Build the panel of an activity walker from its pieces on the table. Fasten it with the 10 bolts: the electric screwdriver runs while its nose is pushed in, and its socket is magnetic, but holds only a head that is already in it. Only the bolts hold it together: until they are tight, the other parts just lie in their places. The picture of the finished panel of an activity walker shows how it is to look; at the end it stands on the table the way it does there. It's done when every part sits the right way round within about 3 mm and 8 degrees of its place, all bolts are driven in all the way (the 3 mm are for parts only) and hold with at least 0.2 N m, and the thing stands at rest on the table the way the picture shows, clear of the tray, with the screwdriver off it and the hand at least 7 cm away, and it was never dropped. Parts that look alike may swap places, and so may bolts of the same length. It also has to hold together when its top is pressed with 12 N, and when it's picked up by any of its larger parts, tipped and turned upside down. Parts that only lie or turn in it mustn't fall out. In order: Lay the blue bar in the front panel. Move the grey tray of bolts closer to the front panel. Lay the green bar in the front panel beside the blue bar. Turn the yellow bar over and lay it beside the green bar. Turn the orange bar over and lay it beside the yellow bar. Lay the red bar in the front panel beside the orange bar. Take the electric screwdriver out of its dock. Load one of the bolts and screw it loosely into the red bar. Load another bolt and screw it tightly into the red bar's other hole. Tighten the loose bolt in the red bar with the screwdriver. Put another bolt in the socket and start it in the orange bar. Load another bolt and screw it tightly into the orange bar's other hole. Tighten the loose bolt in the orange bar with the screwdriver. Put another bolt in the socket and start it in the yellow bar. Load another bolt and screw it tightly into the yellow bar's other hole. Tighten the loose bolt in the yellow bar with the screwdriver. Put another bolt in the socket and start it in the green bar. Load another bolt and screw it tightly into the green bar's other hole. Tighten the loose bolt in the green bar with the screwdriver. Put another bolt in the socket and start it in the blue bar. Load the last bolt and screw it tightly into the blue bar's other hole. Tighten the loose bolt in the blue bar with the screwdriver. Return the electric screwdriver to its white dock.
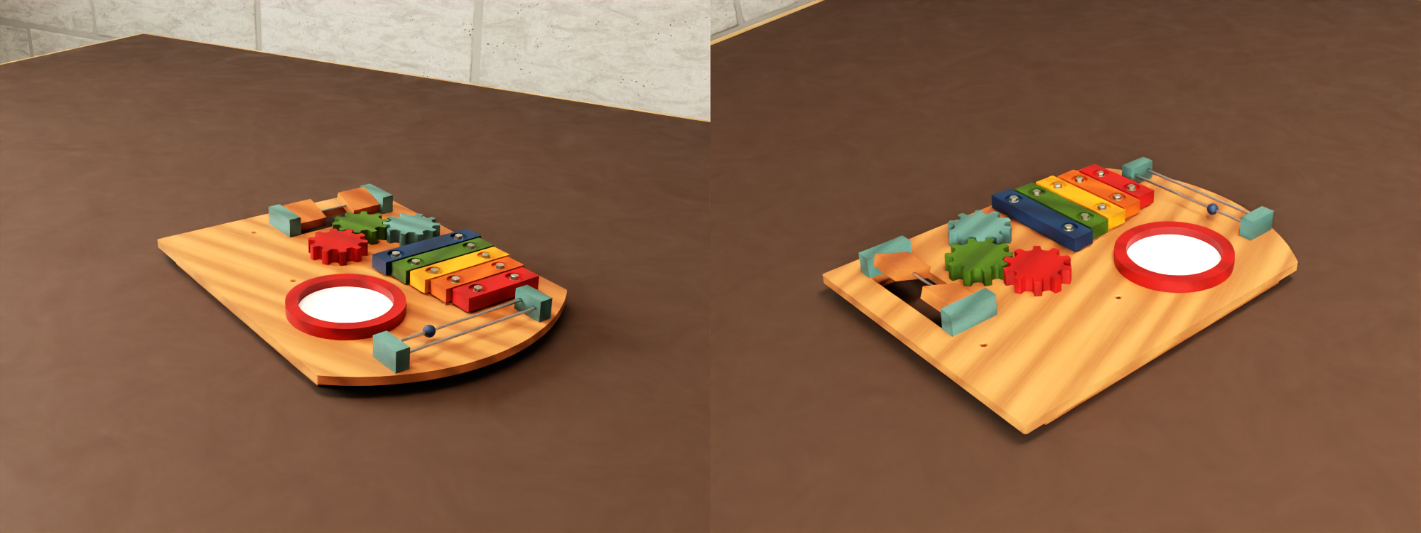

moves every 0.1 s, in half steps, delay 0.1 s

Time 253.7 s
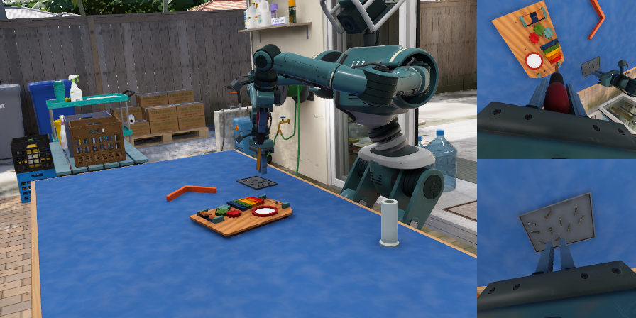C514 R515622689500600499455500590014e519539759 L512563599488592536508464593035e584533545

R501512489500502500497 L451524541505530516500
R500508491500502500500 L465528526502524513500
R501504494 L480522511502514508500
L494510503
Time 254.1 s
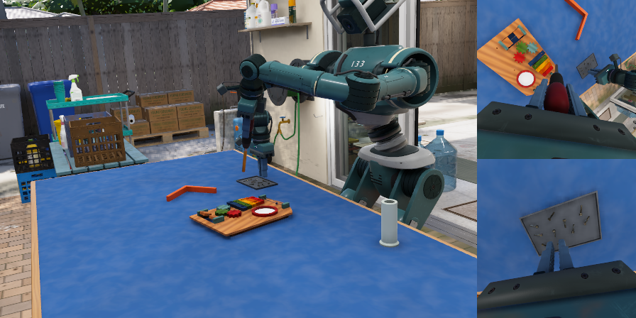C514 R515625687500600500457500590011e517541756 L502568607487590541530465588035e575536552

L500500500
L500496500499500502500
L500498500
hold
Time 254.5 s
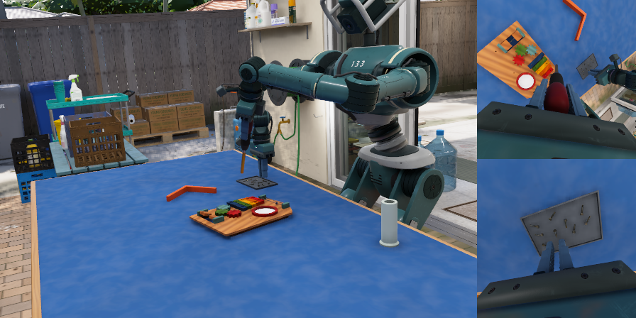C514 R516625687500600500457500590011e517541756 L502569607486590541531465588035e575537552

hold
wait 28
R500502500500498500500
R497506501500492500500
R496510500500486500500
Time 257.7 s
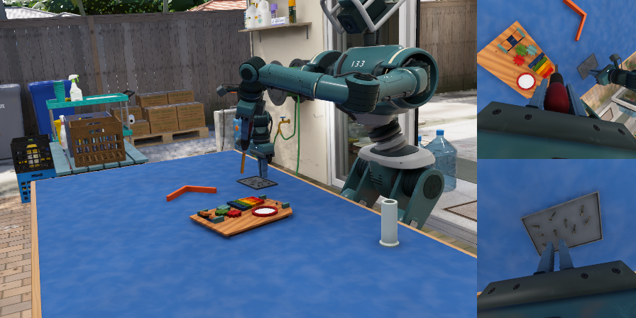C514 R516625687500600500456500590011e517541756 L502569607486590541531465588035e575537552

R493510501500484500500
R493510501500484500500
R495510502500484500500
R496510500500488500500
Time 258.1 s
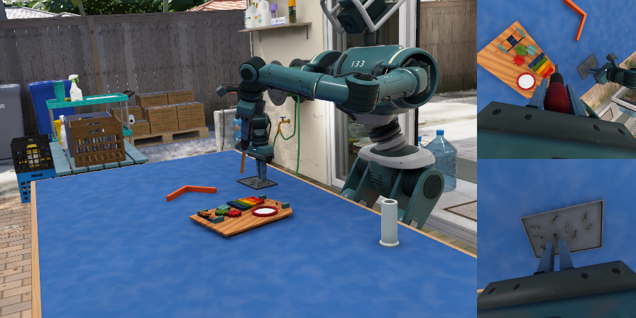C514 R514627687500600500446500584011e517541755 L502569607486590541531465588035e575537552

R498510499500492500500
R500510500
R499512502
R500512500
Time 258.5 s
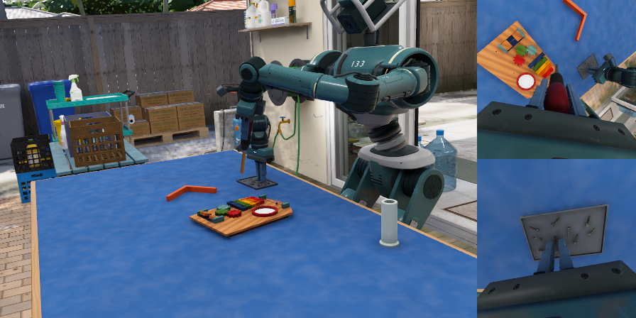C514 R514629687500600500442500581011e516542754 L502569607486590541531465588035e575537552

R500508500
R501506498
R500506500
R500500500
hold
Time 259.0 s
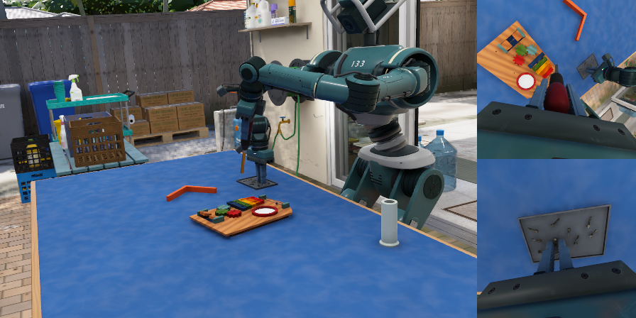C514 R514631687500600500442500582010e516543754 L502569607486590541531465588035e575537552

hold
hold
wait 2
R500500500500500500489
hold
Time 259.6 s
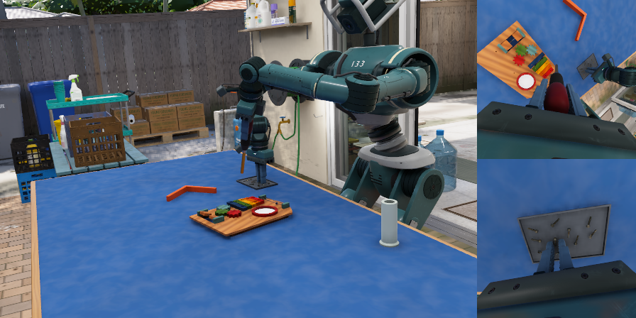C514 R514631687500600500442500582009e516543754 L502569607486590541531465588035e575537552

hold
hold
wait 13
R501490498494492499500 L501498503
R500470496483478497500 L499500506
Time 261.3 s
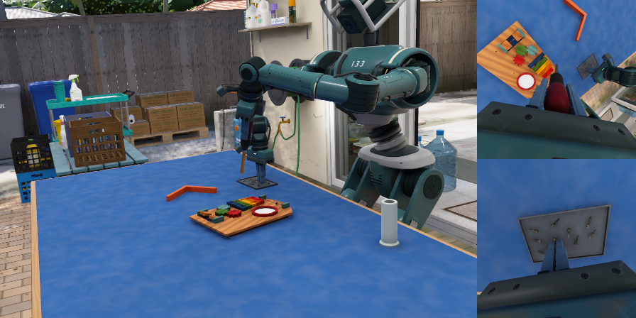C514 R514631687500600500442500582002e516543754 L502569607486590541531465588035e575537552

R493454480471464495500 L499502511
R482446455460450493500 L499502513
R470450435454442497500 L497504517
R458460423448438503500 L495506520
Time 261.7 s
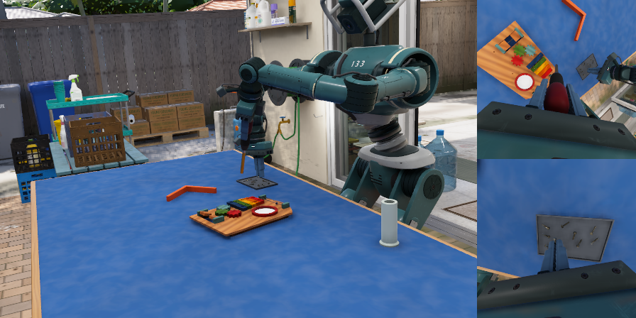C514 R512623682506598482425516564002e520540760 L502570609486590541531465588035e574538553

R452474418445440508500 L494508522
R448486413445442512500 L494510522
R448494413443446519500 L495510520501500498500
R449494416442448522500 L496508516
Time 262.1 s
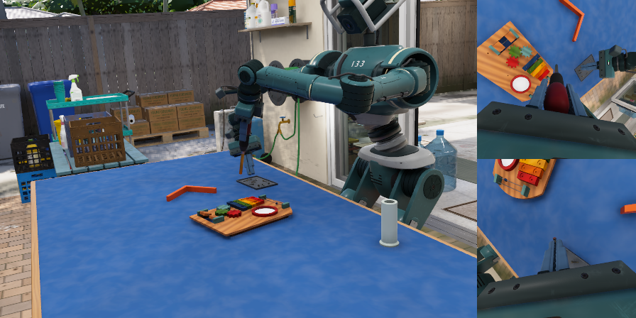C514 R503617665517586452406529518002e518543758 L500572613486590541531465588035e572538555

R452494415440452525500 L496508516
R454494414440458528500 L497506514
R470500423452470523500 L499506511
R489504439473484515500 L500504509
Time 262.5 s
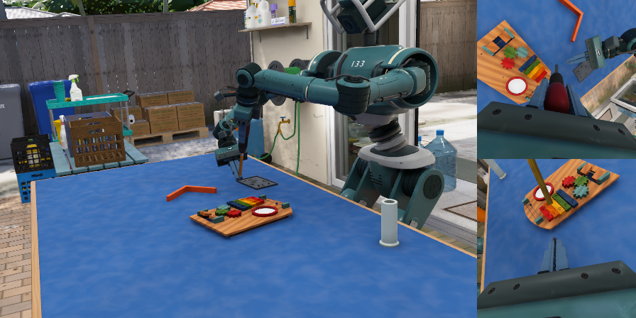C514 R491615646526561425404507473002e515559746 L499574617487590541531464588035e570539557

R502504460489494507500 L499502506
R504502481
R503502495
hold
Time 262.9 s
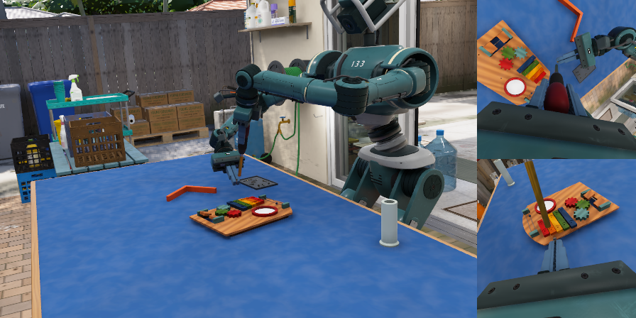C514 R491616639527556421405500468002e515562742 L499575618487590541531464588035e570539557

hold
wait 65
L501502503
L501510507
L499516511
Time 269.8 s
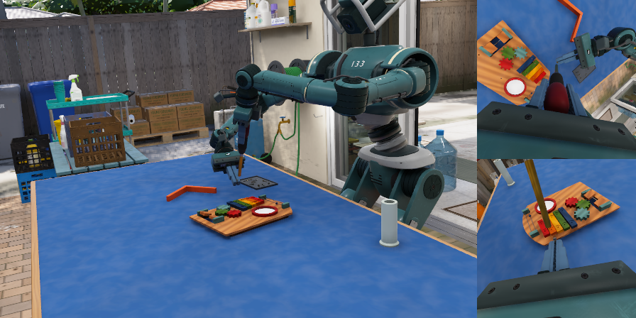C514 R491616639527556421405500468002e515562742 L499575618487590541531464588035e570540557

L500512509
hold
hold
hold
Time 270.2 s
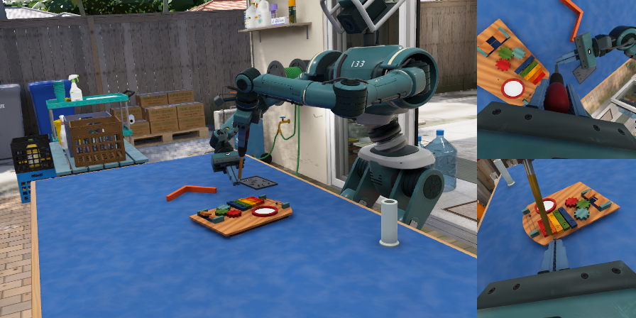C514 R491616639527556421405500468002e515562742 L499577620487590541531464588035e569541558

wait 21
L498500499
L490502501
L484506505
L488508505
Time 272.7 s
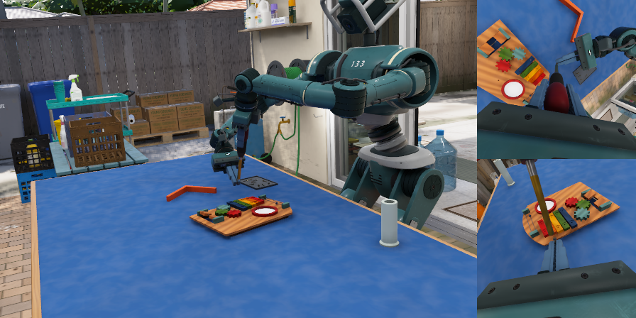C514 R491616639527556421405500468002e515562742 L498578620487590541531464588035e569541559

R500498500 L494506506
L497500505
R500498500 L499496506
L502498505
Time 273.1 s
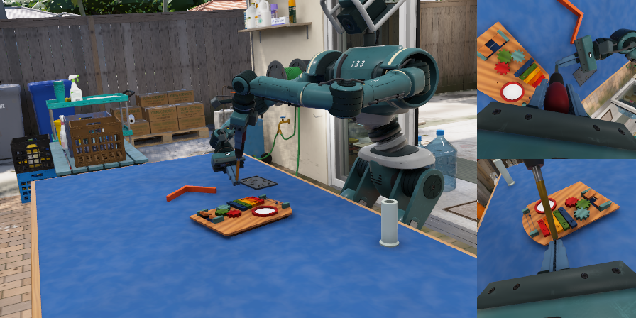C514 R491616639527556421405500468002e515562742 L496579621487590541531464588035e567541560

L503500502
L504502498
L503504495
L502502497
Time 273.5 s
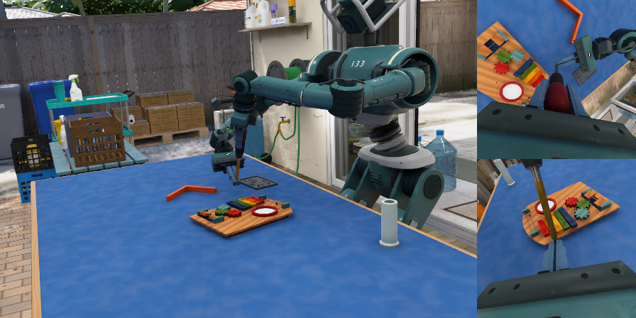C514 R491616639527556421405500468002e515562742 L497579621487590541531464588035e568541560

L502500501501498498500
L502498505500490496500
L501496507502476488500
L498498503507450476500
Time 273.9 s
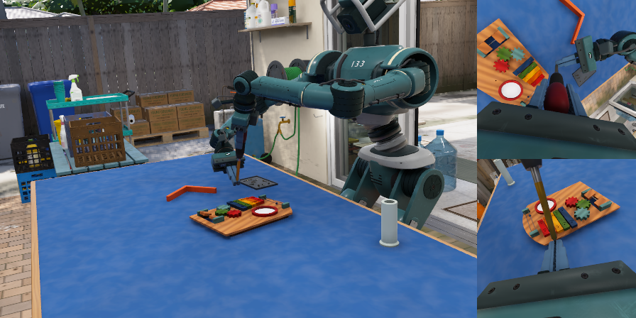C514 R491616639527556421405500468002e515562742 L497579621486590541526464589035e568541560

L498502499513428466500
L499504497516418461500
L500502500516412461500
L501502503514410460500
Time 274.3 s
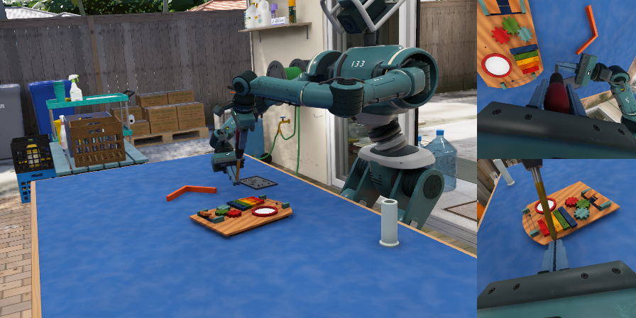C514 R491616639527556422405500468002e515562742 L497579621487590542470456585035e568541560

L502500501514412460500
L500500500515412458500
L500500500515422462500
L501500503508454477500
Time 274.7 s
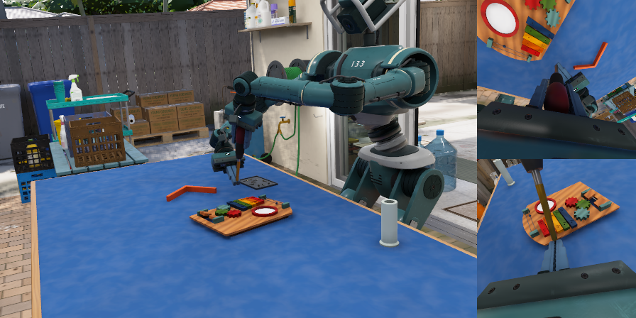C514 R491616639527556421405500468002e515562742 L497579621487590542416467543035e568540559

L501498503502484492500
hold
hold
hold
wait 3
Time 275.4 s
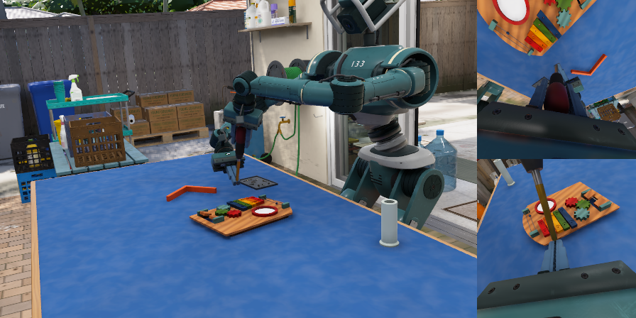C514 R491616639527556421405500468002e515562742 L497579622487590542409472531035e568539560

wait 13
L502500501501504503500
L502500501499514506500
R500500500500500500514 L500500500498518508500
R500500500500500500511 L500500500500512504500
hold
